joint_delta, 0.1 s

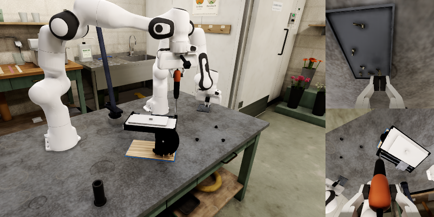R joints 48 12 0 90 0 77 -112, 483 109 419, 0 0 -100, -34 -94 -1, 34. L joints -53 15 -1 155 6 15 -123, 283 670 43, -3 -8 -100, 89 45 -6, 2. Camera 1132 -550 649, -69 60 -41, 65 76 2

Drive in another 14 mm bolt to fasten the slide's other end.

R516550510433498518526490 L586482448481451605673498
